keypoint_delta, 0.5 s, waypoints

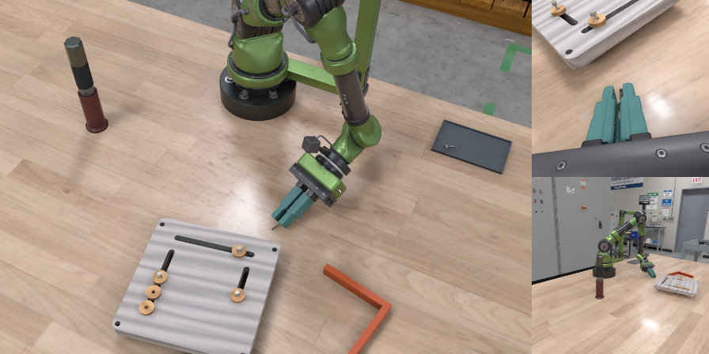R 37 939 674, -67 47 -57, -64 0 77, 9. Camera 957, 0 77 64, 100 -1 0

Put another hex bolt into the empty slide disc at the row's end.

R497484494493506511505506498
